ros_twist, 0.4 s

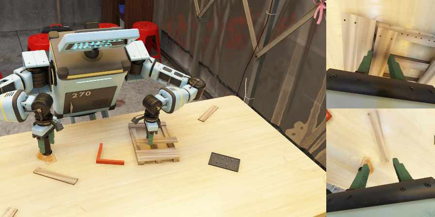R 406 -273 162, 0 0 -100, 73 -69 0, 58. L 398 209 70, -1 0 -100, -98 21 1, 38. Base. Camera 1660 -401 1150, -75 40 -54, 42 90 9

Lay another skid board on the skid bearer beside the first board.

right_twist: {linear: {x: 0.000, y: 0.000, z: 0.000}, angular: {x: 0.00, y: 0.00, z: 0.00}}
right_gripper: {position: 0.058}
left_twist: {linear: {x: 0.002, y: -0.005, z: -0.010}, angular: {x: 0.00, y: 0.00, z: 0.00}}
left_gripper: {position: 0.028}
cmd_vel: {linear: {x: 0.000, y: 0.000}, angular: {z: 0.000}}
